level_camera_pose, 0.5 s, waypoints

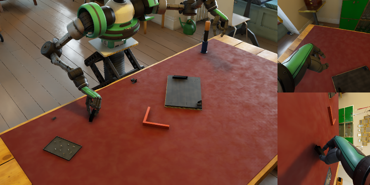R -236 934 1140, -8 81 -58, 99 0 -14, 6, tips 15 32 125, 16 60 126, 7 44 67, -9 40 59, -21 40 53. L 446 654 1492, -14 91 -39, -99 -12 9, 11, tips 15 -29 125, 15 -65 126, 6 -44 74, -10 -40 67, -21 -39 60. Base. Camera 1720, 0 58 82, 100 0 0
R441734535492581442599500486006t500500500i500500500m500500500r500500500l500500500 L612663623486591461401488509011t500500500i500500500m500500500r500500500l500500500 B500500500

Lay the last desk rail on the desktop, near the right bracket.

R441729535492581442599500486000t501509497i501491497m500500499r499503498l500501499 Li499500500m500500499l500500499
